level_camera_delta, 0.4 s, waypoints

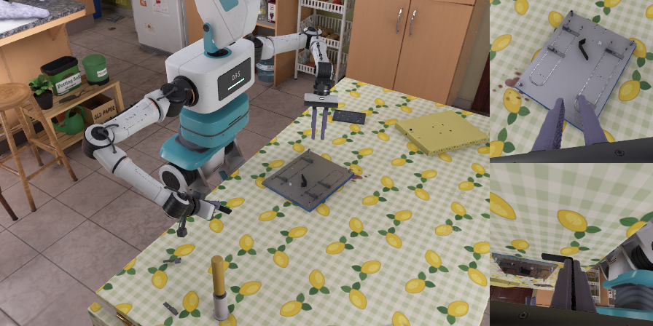R -118 1066 1158, 37 63 68, -86 -3 50, 2. L 273 1026 1509, -7 90 -43, -100 -4 8, 25. Base. Camera 1153, -1 61 79, 100 2 0

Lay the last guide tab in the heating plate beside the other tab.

R579486552508488496498 L482493467470550473501 B500500500
